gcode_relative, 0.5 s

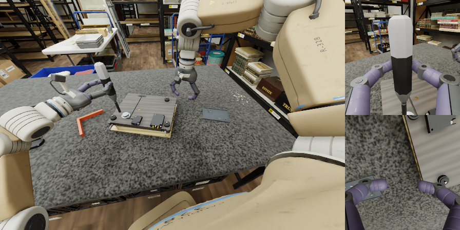R 464 -301 911, 0 2 -100, 86 50 1, 44, tips 0 -31 130, 0 30 131. L 580 -10 1011, 57 -82 -4, -82 -57 1, 25, tips 0 21 145, 0 -21 147. Base. Head -29 46. Camera 107 -41 1244, 61 -34 -72, -49 -87 0

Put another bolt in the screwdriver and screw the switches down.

T1 G91 G1 X0.0 Y0.0 Z0.0 A0.0 B0.0 C0.0 S44.3
T2 G91 G1 X-0.3 Y0.6 Z28.6 A0.0 B0.0 C0.0 S10.0
